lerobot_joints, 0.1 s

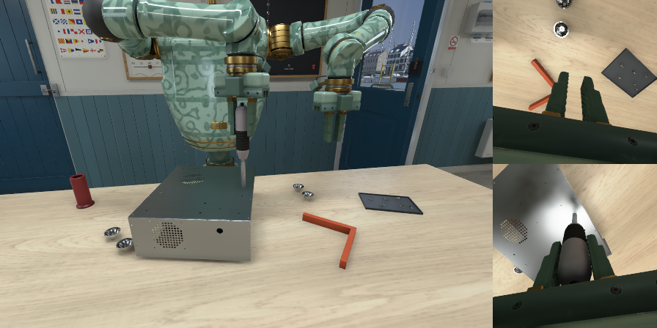R joints 97 3 -96 80 -119 102 79, 461 45 253, 1 0 -100, 54 84 0, 31. L joints 114 62 -126 119 112 -82 83, 399 302 208, 0 1 -100, -8 100 1, 18. Torso joints 363. Base. Camera 978 -21 364, -93 13 -35, 15 99 -1
{"right_j1.pos": 97.4, "right_j2.pos": 2.8, "right_j3.pos": -96.4, "right_j4.pos": 80.5, "right_j5.pos": -119.4, "right_j6.pos": 101.6, "right_j7.pos": 78.9, "right_grip.pos": 29, "left_j1.pos": 114.2, "left_j2.pos": 61.6, "left_j3.pos": -125.8, "left_j4.pos": 119.2, "left_j5.pos": 111.7, "left_j6.pos": -81.8, "left_j7.pos": 83.2, "left_grip.pos": 16, "t1.pos": 363.4, "forward.pos": 0.0, "left.pos": 0.0, "turn_left.pos": 0.0}

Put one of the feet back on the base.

{"right_j1.pos": 98.3, "right_j2.pos": 2.8, "right_j3.pos": -96.1, "right_j4.pos": 80.7, "right_j5.pos": -118.8, "right_j6.pos": 102.4, "right_j7.pos": 78.7, "right_grip.pos": 0, "left_j1.pos": 114.3, "left_j2.pos": 61.6, "left_j3.pos": -125.8, "left_j4.pos": 119.3, "left_j5.pos": 111.7, "left_j6.pos": -81.9, "left_j7.pos": 83.2, "left_grip.pos": 16, "t1.pos": 363.2, "forward.pos": 0.1, "left.pos": 0.2, "turn_left.pos": 0.0}
